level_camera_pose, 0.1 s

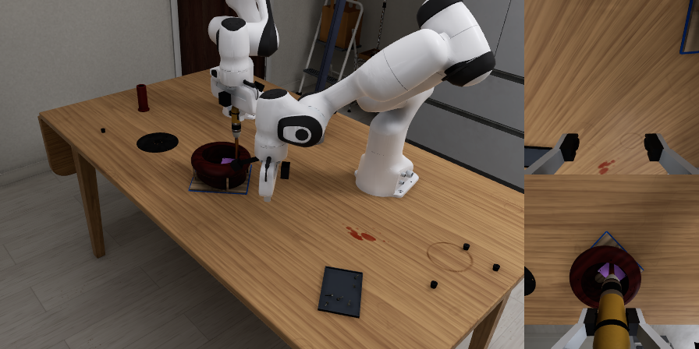R -63 638 1368, 2 100 2, 66 0 -75, 30. L 41 745 1119, 0 100 0, 14 0 99, 71. Camera 859, 1 53 85, 100 -3 0
R484660592502600502566500425030 L510686530500600500514500599071

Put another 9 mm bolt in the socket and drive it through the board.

R484660592502600502566500425000
